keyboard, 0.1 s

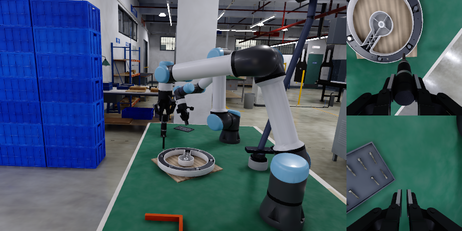R 121 459 1742, 28 90 -33, 37 -42 -83, 8. L -39 291 1192, -1 100 0, -87 -1 -49, 29. Camera 542, 1 23 97, 100 -3 0

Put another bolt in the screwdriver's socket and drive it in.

R> d4 f4 w13 i3 q5 j4 L> x29
